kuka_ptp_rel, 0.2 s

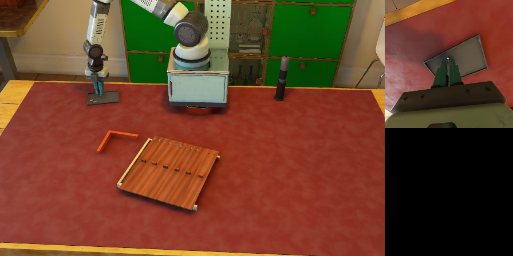R joints 107 56 15 110 -42 18 -53, -37 -474 34, 0 -2 -100, 8 100 -2, 10. Camera 1525 58 1129, -77 -4 -64, -5 100 -1

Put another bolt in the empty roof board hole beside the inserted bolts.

PTP_REL {A1 -0.21, A2 0.72, A3 -0.63, A4 -0.32, A5 0.00, A6 -0.64, A7 0.45}
